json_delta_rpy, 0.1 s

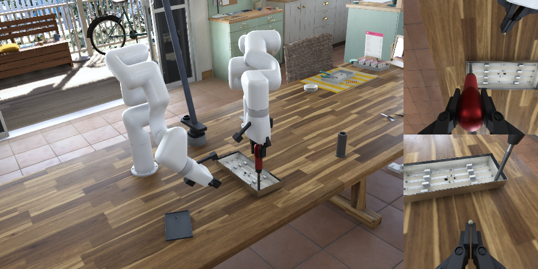R 433 -189 60, 18 69 -70, 97 -26 0, 2. L 548 -54 210, 0 0 -100, -100 6 0, 35. Camera 1476 -857 920, -76 46 -46, 55 83 -8

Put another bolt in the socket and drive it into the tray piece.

{"right": {"grip": 0.00}, "left": {"position": {"x": -0.2, "y": -0.2, "z": -1.0}, "grip": 0.00}}
